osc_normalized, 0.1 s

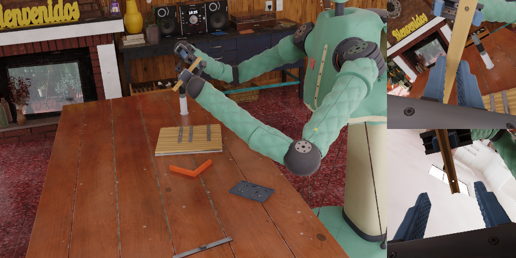R 685 -153 1175, 0 100 0, -71 0 -71, 56. L 720 -52 1140, 0 -100 0, -71 0 -70, 15. Camera 1000 1741 1659, -14 -91 -39, -98 19 -8

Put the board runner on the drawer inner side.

[-0.001, 0.010, -0.004, 0.000, 0.000, 0.000, 0.42, 0.000, -0.001, 0.000, 0.000, 0.000, 0.000, 0.84]
